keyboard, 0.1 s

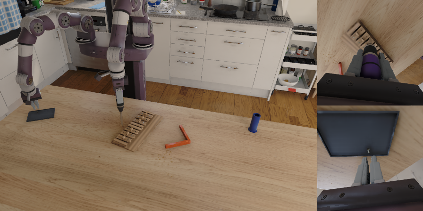R -727 836 1164, -12 96 25, -90 0 -44, 9. L -189 651 971, -1 100 0, -20 0 98, 35. Base. Camera 876, 0 58 81, 100 0 0

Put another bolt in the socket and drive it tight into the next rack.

L> d2 f2 s1 x9
